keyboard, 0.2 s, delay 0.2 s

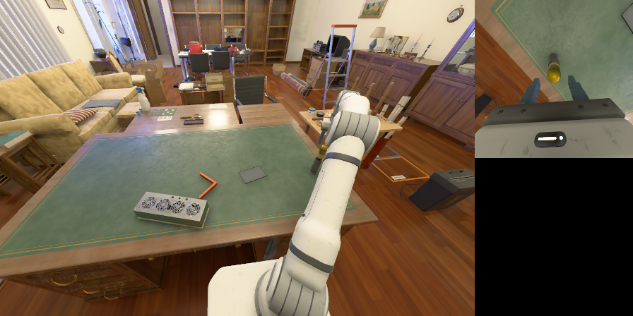R 465 483 668, 0 100 1, -93 -1 36, 57. Base. Camera 709, 0 66 75, 100 0 0

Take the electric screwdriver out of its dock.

> f26 w1 x5
